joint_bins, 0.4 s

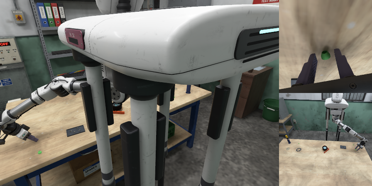R joints -30 88 -121 54 -89 90 -29, 668 418 20, 21 -47 -86, 92 40 0, 36. Torso joints 674. Base. Camera -355 295 678, 76 -50 -42, -56 -83 -2

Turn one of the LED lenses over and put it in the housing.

169 137 147 174 134 93 132 84 128 128 128 128
